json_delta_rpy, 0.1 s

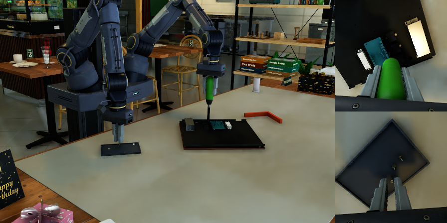R 416 -256 36, 0 0 -100, -97 -24 0, 11. L 551 145 174, 0 -1 -100, -96 -27 1, 31. Base. Camera 1395 -1072 546, -63 71 -30, 75 67 1

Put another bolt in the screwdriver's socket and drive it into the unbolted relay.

{"left": {"grip": 0.00}}
